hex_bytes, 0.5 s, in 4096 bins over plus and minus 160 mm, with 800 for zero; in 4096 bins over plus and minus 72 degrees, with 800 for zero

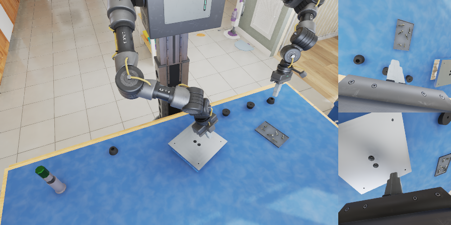R 170 805 552, 31 95 -1, 75 -24 62, 0. L 534 756 774, -8 95 -30, -81 -24 -54, 0. Base. Camera 929, -2 75 66, 100 2 0

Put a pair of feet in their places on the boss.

88A6CC7968147EC84FFF38969568737EE7ED84BFFB805800814
